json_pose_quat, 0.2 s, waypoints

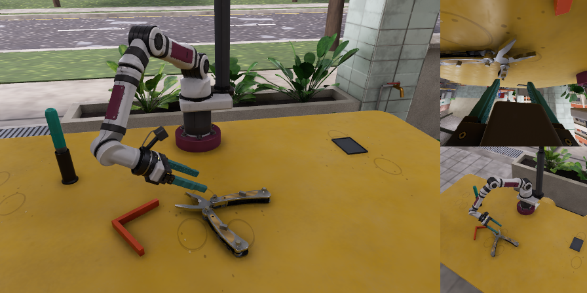R 370 -40 81, -17 81 -55, -98 -18 4, 60. Camera 1041 -95 548, -87 15 -48, 17 99 0
{"arm": {"position": [0.370, -0.040, 0.081], "rotation": [0.290, -0.672, 0.570, 0.373], "gripper": 0.060}}

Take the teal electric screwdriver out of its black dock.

{"arm": {"position": [0.349, -0.086, 0.103], "rotation": [0.255, -0.661, 0.621, 0.334]}}
